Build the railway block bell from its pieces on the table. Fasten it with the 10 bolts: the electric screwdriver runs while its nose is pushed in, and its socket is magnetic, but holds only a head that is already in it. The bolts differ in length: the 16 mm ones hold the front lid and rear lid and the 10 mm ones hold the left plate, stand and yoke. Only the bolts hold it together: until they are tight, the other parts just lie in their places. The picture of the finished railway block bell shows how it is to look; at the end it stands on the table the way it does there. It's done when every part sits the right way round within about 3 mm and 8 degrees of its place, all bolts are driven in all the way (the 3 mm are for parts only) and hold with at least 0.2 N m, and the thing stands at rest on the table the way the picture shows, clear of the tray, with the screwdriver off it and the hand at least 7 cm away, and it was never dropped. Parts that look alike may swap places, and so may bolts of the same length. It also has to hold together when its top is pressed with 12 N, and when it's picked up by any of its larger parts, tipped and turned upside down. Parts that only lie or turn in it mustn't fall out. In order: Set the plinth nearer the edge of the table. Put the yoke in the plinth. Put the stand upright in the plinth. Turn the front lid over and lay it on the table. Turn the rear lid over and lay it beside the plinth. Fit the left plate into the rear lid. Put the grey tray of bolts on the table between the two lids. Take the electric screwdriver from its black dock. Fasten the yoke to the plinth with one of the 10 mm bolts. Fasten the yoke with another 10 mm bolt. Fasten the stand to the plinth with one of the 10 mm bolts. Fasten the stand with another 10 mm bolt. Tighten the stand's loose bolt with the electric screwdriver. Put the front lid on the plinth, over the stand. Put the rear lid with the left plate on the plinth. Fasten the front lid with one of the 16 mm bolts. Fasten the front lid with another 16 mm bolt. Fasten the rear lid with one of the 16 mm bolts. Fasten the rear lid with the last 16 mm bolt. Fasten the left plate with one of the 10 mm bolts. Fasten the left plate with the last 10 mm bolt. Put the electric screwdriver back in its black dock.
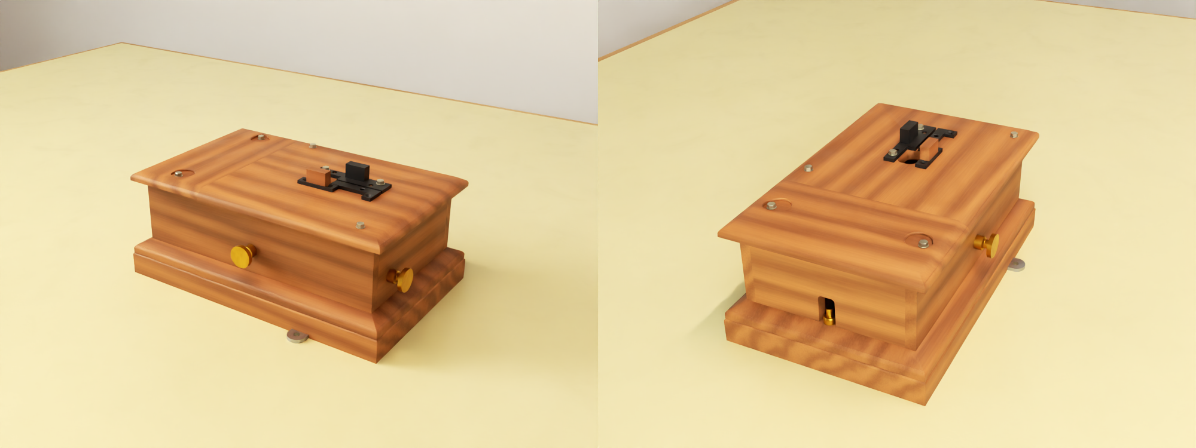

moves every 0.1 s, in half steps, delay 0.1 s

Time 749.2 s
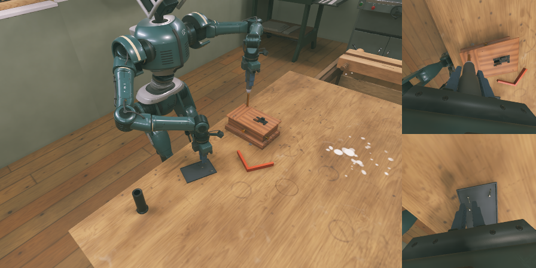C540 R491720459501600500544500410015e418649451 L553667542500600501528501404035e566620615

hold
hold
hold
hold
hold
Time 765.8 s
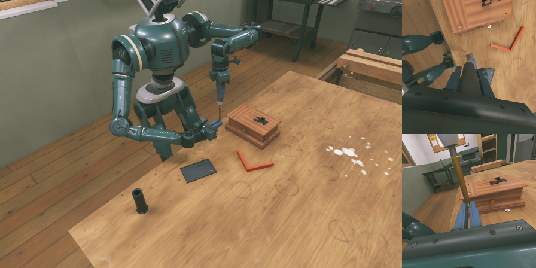C540 R513697501569513571572499430011e402675471 L513657501500600501528501404035e555611562

hold
hold
R498500499 L502498501
R492500494 L506494505
R485498484 L515490511
R479498473503502508500 L529486513
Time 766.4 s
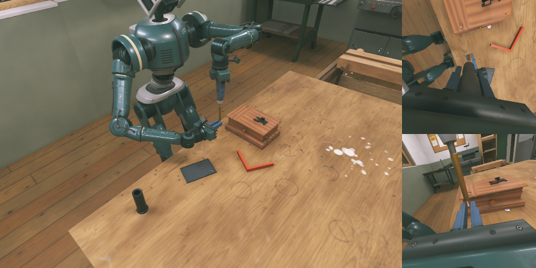C540 R512697501569513571572499430009e401675471 L513656501500600501528501404035e555611562

R475500467508504517506 L542488508
R480504467514508533500 L565494492
R491508472519512546500 L581500477
R499510473522516554500 L593502470
R498512475524516555500 L598504468
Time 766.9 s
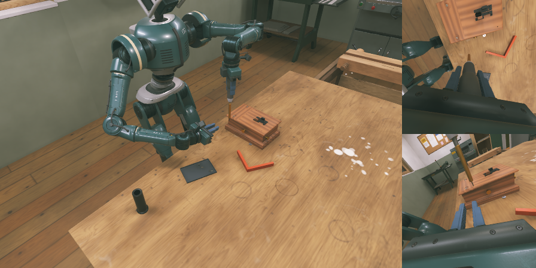C540 R508697492569524568563526427015e397667464 L529655500499600501528501404035e558611568

R496514474523518556500 L598504468
R496514474523520556500 L598502468
R496512474521524556500 L591502469
R496512474520528553500 L581502471
R495512472520530553500 L563508478
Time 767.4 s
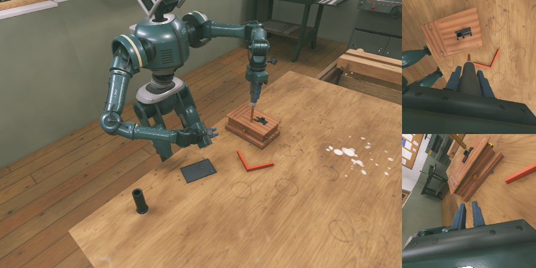C540 R507700486564543564531562428015e399659458 L553656492499600501528501404035e557611566

R497512472520532553500 L547514484
R497512472518532552500 L524518491
R494512473518532552500 L509516495
R494510473517536549500 L501508498
R494510473513540548500
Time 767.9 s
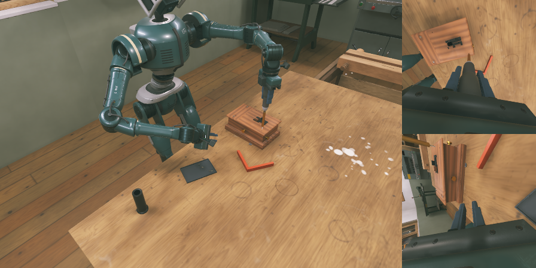C540 R506704479556562555477576439015e403650452 L563660489499600501528501404035e556613563

R494510473512542545500
R495510472512544545500
R495512472511546544500
R494510473511546544500e525470489
R494510475510548542500
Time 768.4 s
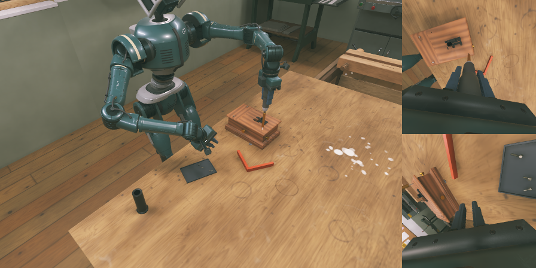C540 R505706472546578543429561466015e408643449 L563660489500600501528501404035e556613563

R496510474508550541500
R495510472505550537500
R495508472502552534500
R494510473500554533500
R493510473500556533500
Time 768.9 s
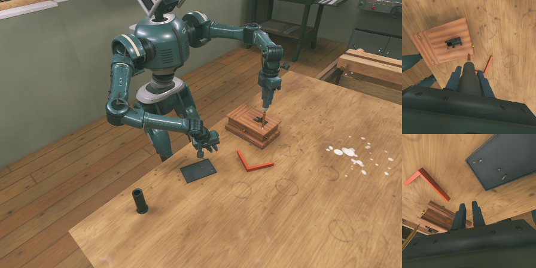C540 R504709464532590529405530512015e415637447 L563660489500600501528501404035e556613563

R495508472500556533500
R493510473499556532500
R495508472496556529500
R495508472491558525500
R495508472490560522500
